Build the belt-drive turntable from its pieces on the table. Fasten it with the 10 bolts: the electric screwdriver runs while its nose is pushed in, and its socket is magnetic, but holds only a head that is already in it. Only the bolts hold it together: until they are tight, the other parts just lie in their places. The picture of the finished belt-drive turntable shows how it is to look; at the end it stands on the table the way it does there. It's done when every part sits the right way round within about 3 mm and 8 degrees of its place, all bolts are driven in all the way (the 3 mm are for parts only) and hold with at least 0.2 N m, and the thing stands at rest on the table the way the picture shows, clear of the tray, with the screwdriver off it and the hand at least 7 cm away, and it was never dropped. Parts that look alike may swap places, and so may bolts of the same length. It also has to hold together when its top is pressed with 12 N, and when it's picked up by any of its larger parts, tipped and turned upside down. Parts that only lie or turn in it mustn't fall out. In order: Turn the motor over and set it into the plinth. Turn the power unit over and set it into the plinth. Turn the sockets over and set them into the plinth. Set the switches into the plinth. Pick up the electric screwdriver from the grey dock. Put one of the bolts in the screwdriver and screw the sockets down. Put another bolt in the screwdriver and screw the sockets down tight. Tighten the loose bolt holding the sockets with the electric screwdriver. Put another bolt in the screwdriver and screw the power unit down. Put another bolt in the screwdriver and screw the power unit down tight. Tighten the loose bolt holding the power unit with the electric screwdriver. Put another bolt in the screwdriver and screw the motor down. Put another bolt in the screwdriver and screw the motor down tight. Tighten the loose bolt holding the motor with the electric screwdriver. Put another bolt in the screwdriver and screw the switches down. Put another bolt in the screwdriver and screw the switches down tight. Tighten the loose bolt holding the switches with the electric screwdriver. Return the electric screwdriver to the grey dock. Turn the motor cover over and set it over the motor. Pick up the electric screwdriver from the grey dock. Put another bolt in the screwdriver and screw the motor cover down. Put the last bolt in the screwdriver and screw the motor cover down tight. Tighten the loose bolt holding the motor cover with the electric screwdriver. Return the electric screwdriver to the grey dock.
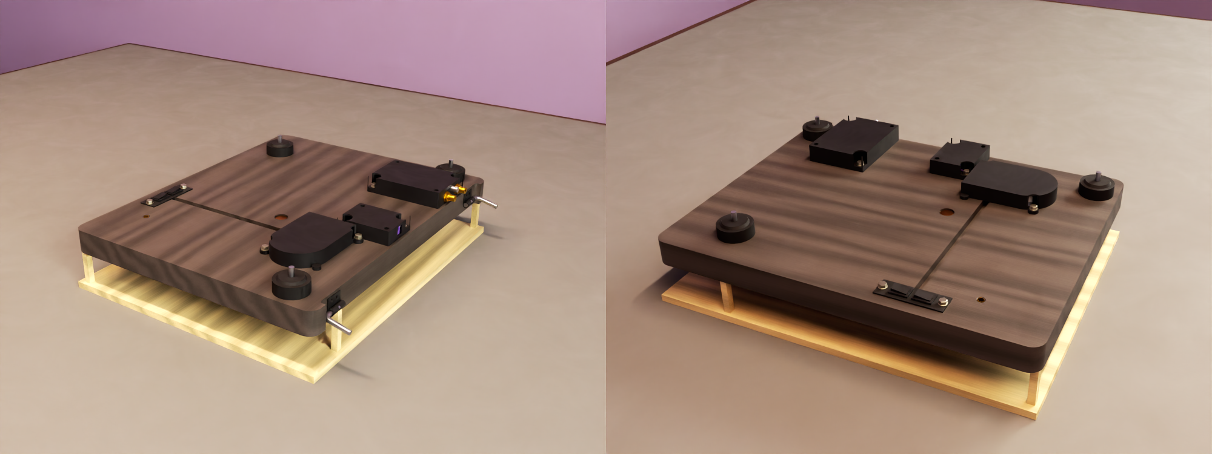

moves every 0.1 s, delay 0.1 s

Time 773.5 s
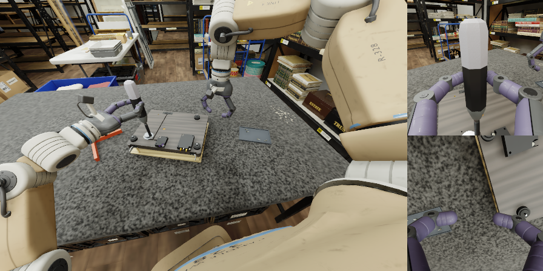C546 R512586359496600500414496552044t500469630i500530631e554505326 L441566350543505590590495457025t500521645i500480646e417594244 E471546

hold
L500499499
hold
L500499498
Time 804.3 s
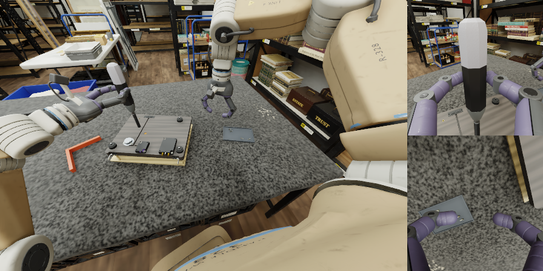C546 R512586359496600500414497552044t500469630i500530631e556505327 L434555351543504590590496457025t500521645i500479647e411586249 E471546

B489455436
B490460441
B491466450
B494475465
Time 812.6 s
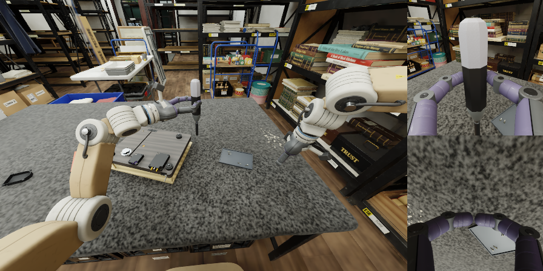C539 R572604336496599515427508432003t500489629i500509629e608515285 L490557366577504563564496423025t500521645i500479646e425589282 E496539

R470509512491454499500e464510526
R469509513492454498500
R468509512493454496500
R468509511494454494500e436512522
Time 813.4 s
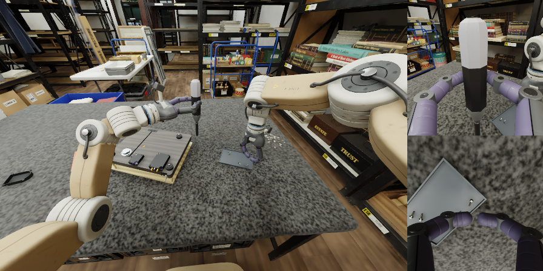C539 R545615347507599488547486413006t500488630i500511630e565524303 L490557365577504563564496423025t500521645i500479646e426589282 E496539

R500515499
R501510499
R501505498
R500500498500500500500
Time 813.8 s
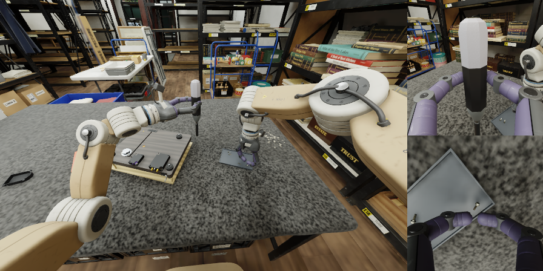C539 R544621348509599489552486416006t500488630i500511630e561529304 L490557365577504563564496423025t500521645i500479646e426589282 E496539

hold
hold
R501499498
hold
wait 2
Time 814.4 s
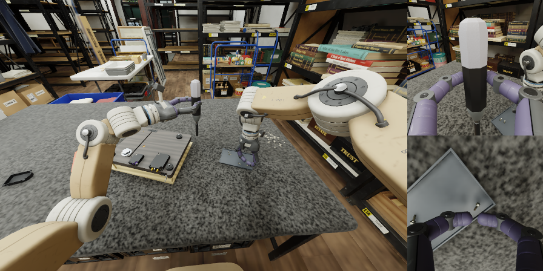C539 R544622348509599489552486416006t500488630i500511630e560530304 L490557365577504563564496423025t500521645i500479646e426589282 E496539

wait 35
R501503497500496500500
R501509496500491500500e501511502
R501511496500491500500 Le500500502
R501508497
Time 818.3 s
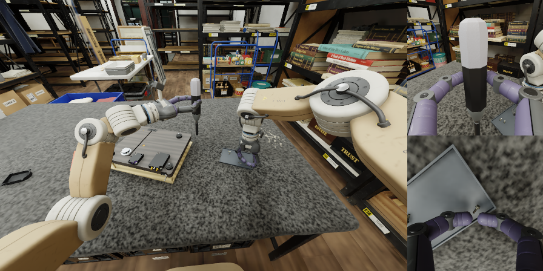C539 R545623347510599489559485420006t500488630i500511630e561529304 L490556365577504563563496423025t500521645i500479646e426587282 E496539

R500503498
hold
hold
hold
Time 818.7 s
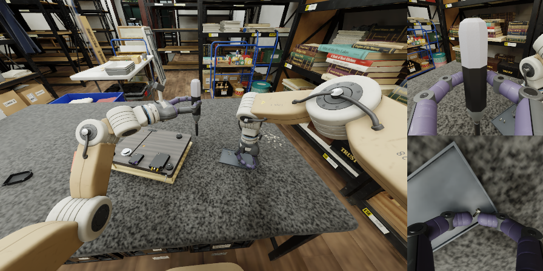C539 R544626347510599490560485421006t500488630i500511630e561532305 L490557365577504563564496423025t500521645i500479646e426589282 E496539

Ri500500501
hold
Rt500505500i500495500
hold
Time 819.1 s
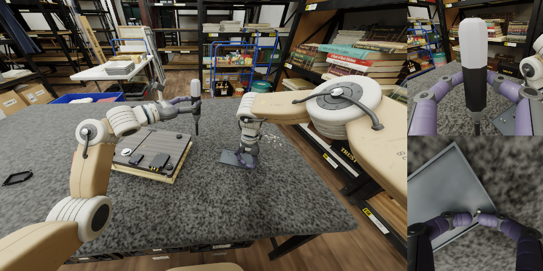C539 R544626347510599490560486421005t500489630i500511631e561532305 L490557365577504563564496423025t500521645i500479646e426589282 E496539

Ri500495500
Rt500499500i500499500
Rt500501499i500496498
Rt500502499i500495497
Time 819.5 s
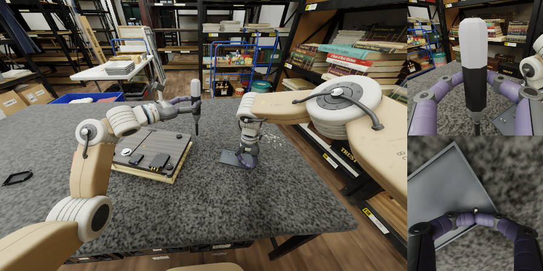C539 R544626347510599490560486421000t500492630i500507631e561532305 L490557365577504563564496423025t500521645i500479646e426589282 E496539

hold
hold
hold
hold
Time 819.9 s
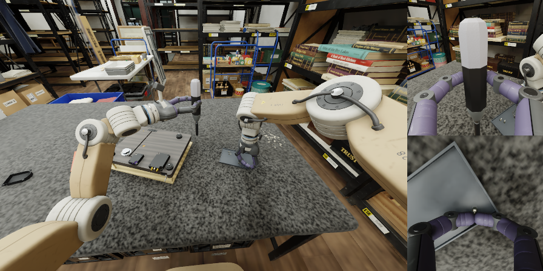C539 R544626347510599490560486421000t500492630i500506631e561532305 L490557365577504563564496423025t500521645i500479646e426589282 E496539

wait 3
R500496498
R501494499502500500500 Li500545471
R500494501504500500500
R500495503506500501500
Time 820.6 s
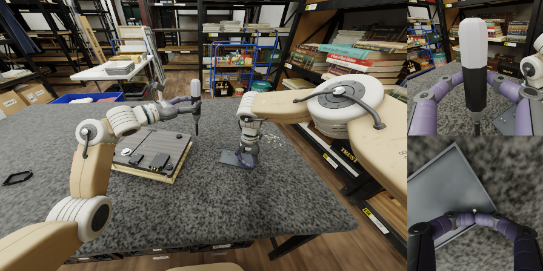C539 R544625347510599490560486421000t500492630i500506631e562531305 L490557365577504563564496423025t500521645i500479646e426589282 E496539

R501497505507500501500e510502501
R501500505506499501500 Le500499501
R500502503505500500500
R500503500503500500500
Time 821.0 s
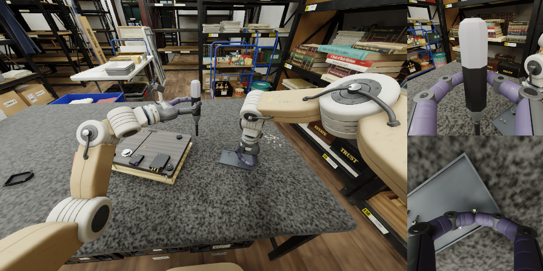C539 R544625351509600500561494421000t500492630i500506631e567531305 L490557365577504563564496423025t500521645i500479646e426589282 E496539

R500502499
R500503498
hold
hold
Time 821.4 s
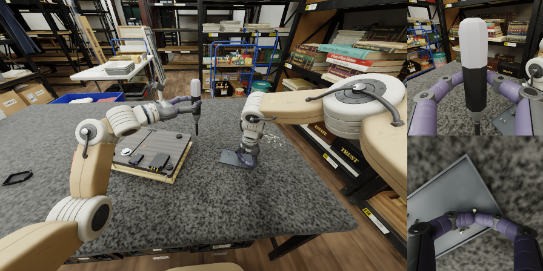C539 R545626351509600503561496421000t500492630i500506631e568532305 L490557365577504563563496423025t500521645i500479646e426589282 E496539

hold
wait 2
Ri500497498
Rt500501500i500499500
Rt500499500i500501500
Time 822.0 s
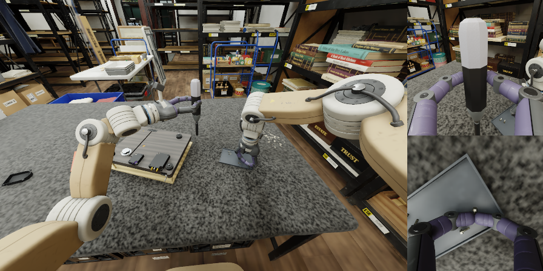C539 R544626351509600503561496421000t500492630i500506630e568532305 L490557365577504563564496423025t500521645i500479646e426589282 E496539

Rt500497500i500503500
Rt500496500i500504500
hold
hold
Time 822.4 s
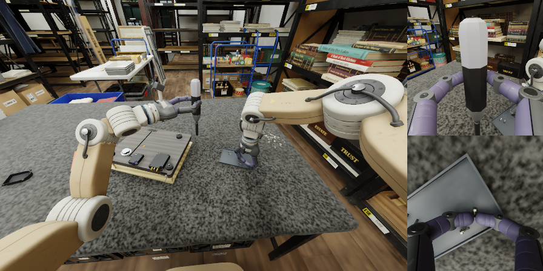C539 R544626351509600503561496421002t500490629i500509630e568532305 L490557365577504563564496423025t500521645i500479646e426589282 E496539

Rt500498501
hold
hold
hold
Ri500501501
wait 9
Rt500499501
Ri500501501
R501498499i500500501
Rt500504501i500495501
Rt500505500i500495500
Rt500505500i500495500
Rt500500499i500499499
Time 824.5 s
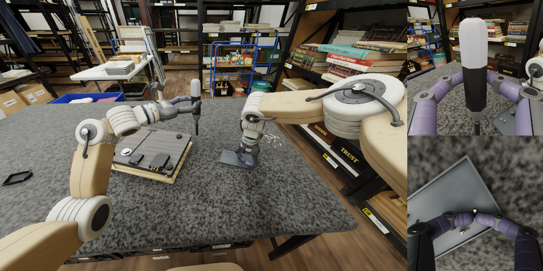C539 R545626351509600503561496421000t500491630i500507631e568532305 L490557365577504563564496423025t500521645i500479646e426589282 E496539

R500498499t500501498i500496497
Rt500502498i500495497
Ri500496498
hold
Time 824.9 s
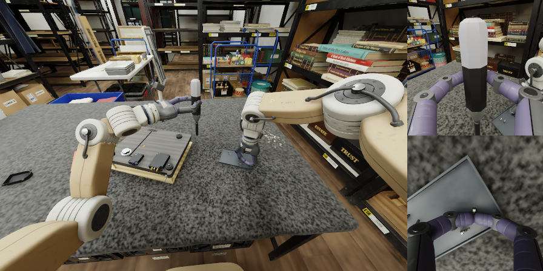C539 R545626351509600503561496421000t500492630i500505630e568532305 L490557365577504563564496423025t500521645i500479646e426589282 E496539

hold
hold
Re499510501
hold
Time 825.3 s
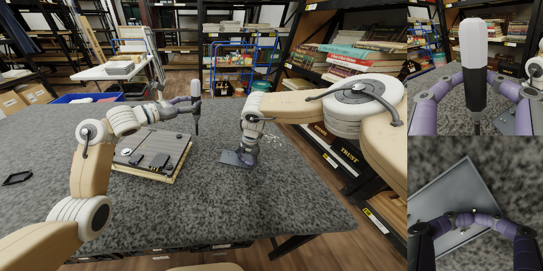C539 R545626351509600503561497421000t500492630i500505630e568531305 L490557365577504563564496423025t500521645i500479646e426589282 E496539

R501498498
R500493498
R500490498
R500486498
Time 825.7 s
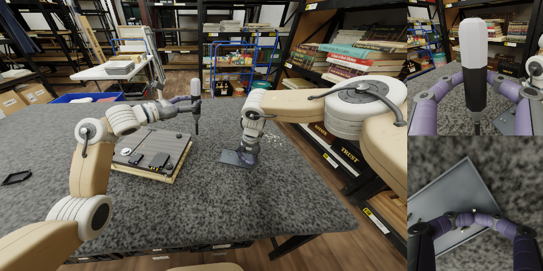C539 R545624351509600503561497421000t500492630i500505630e569532305 L490556365577504563563496423025t500521645i500479646e426588282 E496539

R500485498
hold
R500497498
hold
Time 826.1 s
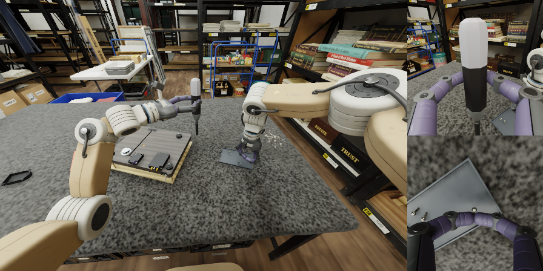C539 R545620351509600503561496421000t500492630i500505630e569529304 L490556365577504563563496423025t500521645i500479646e426588282 E496539

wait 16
R501497498 L498498499499500499500
R500493498 L493499502496499496500
R498489498501498500500 L486499506491498493500
R491487498503491500500 L478501510487498489500
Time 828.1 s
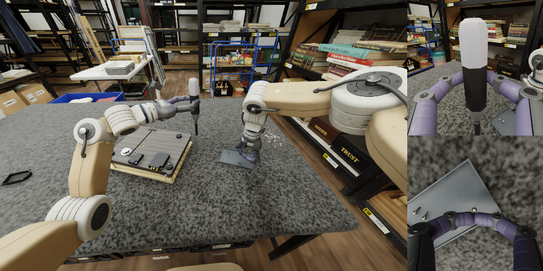C539 R544618351509600503561497421000t500492630i500505630e569529304 L488556366577504564564490424025t500521645i500479646e425588282 E496539

R484487498505484500500 L473501512484498486500
R480488498507479500500 L473501512483498485500
R479488499508478500500 L474502511483499484500
R480489499507479500500 L476502509484499484500
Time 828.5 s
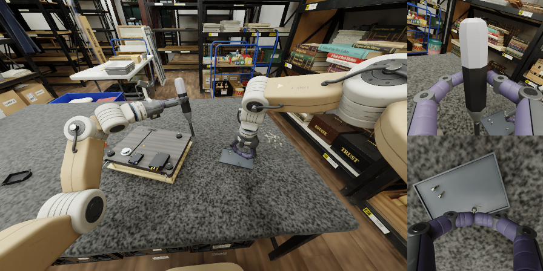C539 R537613351507599514579502439000t500492630i500505630e570524303 L478558372576504565560459432025t500521645i500479646e422586284 E496539

R479489499507479501500 L477501508484500484500
R479489498508479501500 L480502506485501484500
R479489498508479500500 L484503504486500485500
R480489497508480500500 L494506497492500491500
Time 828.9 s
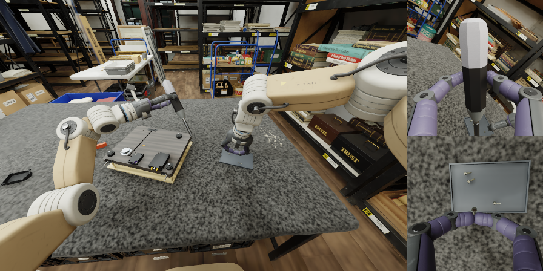C539 R527608351501596526595508468000t500492630i500505630e570520302 L468560376577501564546430445025t500521645i500479646e419583285 E496539

R480488497509480501500 L503508492497500497500
R479488497510481501500 L505504494t500472487
R479488497510481500500 L502500497500500500500
R478489496510481500500
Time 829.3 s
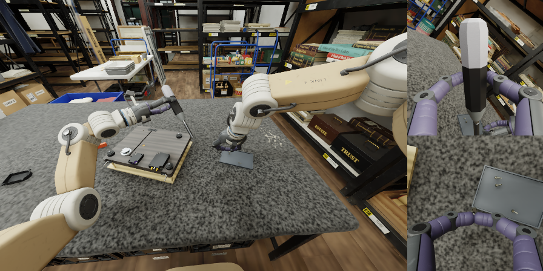C539 R518604351492593537599510496000t500492630i500505630e571516301 L468562374577500564542425449025t500521645i500479646e419586284 E496539

R478489496510481500500
R478489495510481500500
R478489494511482501500
R477488494512482501500
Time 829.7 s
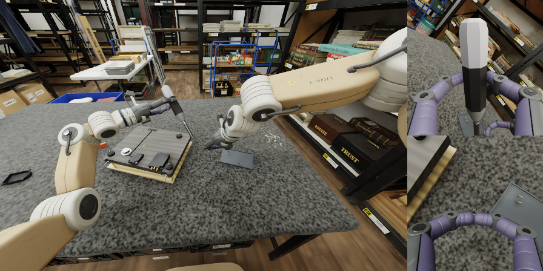C539 R506599349479585548595507529000t500492630i500505630e570514300 L468563374577500564542425449025t500521645i500479646e419586283 E496539

R477488494512482500500
R477489493512482500500e497497500
R477490494512483501500
R480495499509487501500
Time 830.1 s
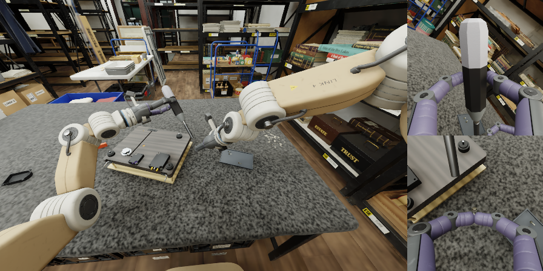C539 R495595347465576555584499555000t500492630i500505630e570513299 L468563374577500564542425449025t500521645i500479646e419587283 E496539

R484502504506492501500
R488505507
R492505506501499500500
R497502503
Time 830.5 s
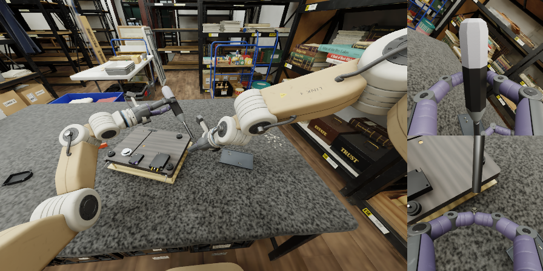C539 R489596350459571557578495563000t500492630i500505630e567516300 L468564374577500564542425449025t500521645i500479646e419586283 E496539

L501497498
hold
hold
hold
hold
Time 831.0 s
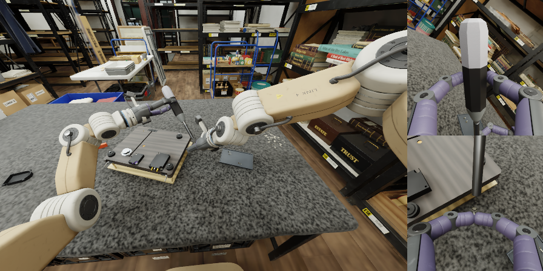C539 R488597350459571557578494563000t500492630i500505630e566517301 L468563374577500564542425449025t500521645i500479646e419586283 E496539

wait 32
R500498499
R499497500
R498495501
R498494502
R499494502
R499495502
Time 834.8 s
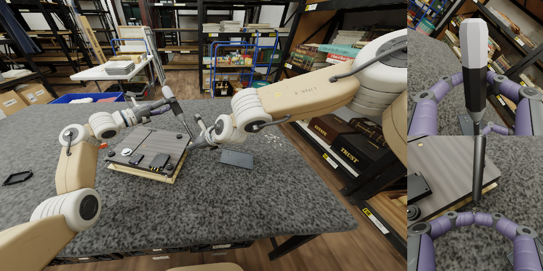C539 R487595351459571557578494563000t500492630i500505630e566516301 L468563374577500564542425449025t500521645i500479646e419586283 E496539

R499495501
R500496500
R500497500
hold
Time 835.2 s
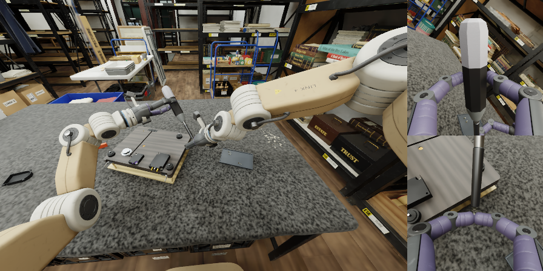C539 R487594352459571557578494563000t500492630i500505630e565516300 L468563374577500564542425449025t500521645i500479646e419586283 E496539

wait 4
Rt500503498i500496497
Rt500505497i500492495
Rt500507495i500489493
hold
hold
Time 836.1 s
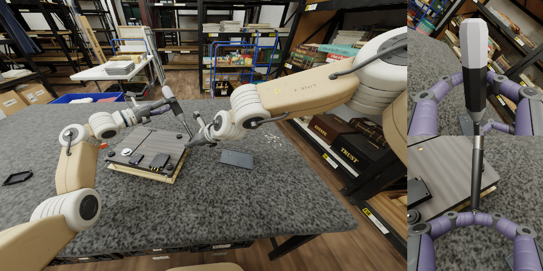C539 R487594352459571557578494563000t500492629i500505630e565516300 L468563374577500564542425449025t500521645i500479646e419586283 E496539

Rt500507496
Rt500506496i500490494
Rt500503498i500494497
Rt500502499i500496498
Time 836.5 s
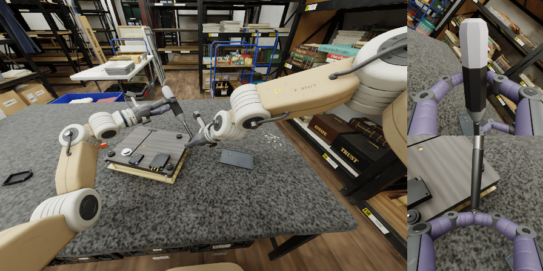C539 R487594352459571557578494563000t500492629i500505630e565516300 L468563374577500564542425449025t500521645i500479646e419586283 E496539

R501499499501501499500
R500498499502502498500
R500498499503504497500t500503498
R500497499503506496500
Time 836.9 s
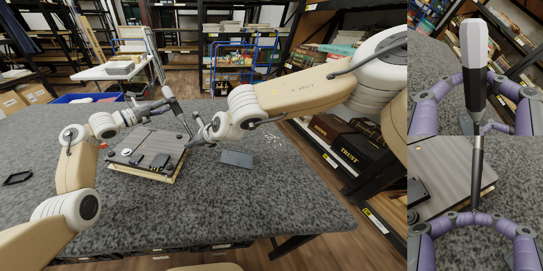C539 R487594353461571558578493562000t500492630i500505630e564515300 L468563374577500564542425449025t500521645i500479646e419586283 E496539

R499497499504506495500
R499498499505507494500
R500498498506508494500
R500498498506508494500
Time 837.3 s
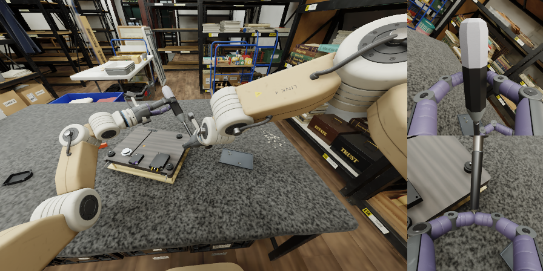C539 R487594353472570565583483553000t500492630i500505630e555514299 L468563374577500564542425449025t500521645i500479646e419586283 E496539

R500498499505507495500
R500498499504506495500
R501498499503504497500
R501498499501500500500
